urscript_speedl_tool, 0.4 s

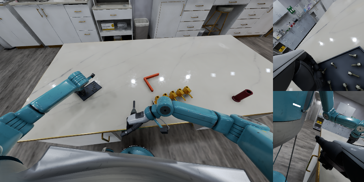R -24 509 100, -21 92 -34, -98 -19 11, 0, tips 66 95 79, 21 37 75, 4 36 73. L -382 534 348, -1 100 1, 95 1 -30, 0, tips 18 -39 104, 19 -56 106, 6 -43 71. Base. Camera 533, 0 82 57, 100 0 0

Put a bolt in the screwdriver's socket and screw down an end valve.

speedl(in_tool([0.000, 0.000, 0.000, 0.00, 0.00, 0.00]), a=5) # right
rq_move(255) # right
set_thumb([0.000, 0.000, 0.000]) # right
set_index([0.000, 0.000, 0.000]) # right
set_middle([0.000, 0.000, 0.000]) # right
speedl(in_tool([0.000, 0.008, 0.008, 0.00, 0.00, 0.00]), a=5) # left
rq_move(255) # left
set_thumb([0.000, -0.004, -0.002]) # left
set_index([0.002, 0.006, -0.001]) # left
set_middle([0.000, 0.000, -0.013]) # left
set_base([0.000, 0.000, 0.000])
